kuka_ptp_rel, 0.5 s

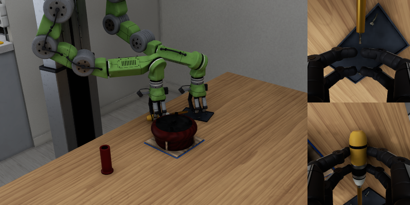R joints -38 -27 72 45 36 -111 -65, 377 33 37, 0 -1 -100, -75 66 -1, 22, tips 19 -19 145, 18 19 145, -18 19 145, -18 -19 145. L joints -3 -12 66 33 33 -105 -6, 507 179 23, 0 0 -100, -75 66 0, 4, tips 18 10 130, 18 -10 130, -18 -10 130, -18 10 130. Torso joints 736. Base. Camera 1258 -1321 883, -50 75 -43, 84 54 -4

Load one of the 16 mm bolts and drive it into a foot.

R: PTP_REL {A1 -4.78, A2 -7.09, A3 4.71, A4 7.20, A5 -6.08, A6 -4.16, A7 -3.22}
R: GRIP(7.2)
L: PTP_REL {A1 2.10, A2 0.32, A3 -0.01, A4 1.50, A5 1.43, A6 -2.14, A7 -13.00}
L: GRIP(10.5)
L: SET_thumb({thumb_x 0.0, thumb_y 1.9, thumb_z 0.0})
L: SET_index({index_x 0.0, index_y -1.4, index_z 0.0})
L: SET_middle({middle_x 0.0, middle_y -1.4, middle_z 0.0})
L: SET_ring({ring_x 0.0, ring_y 1.4, ring_z 0.0})
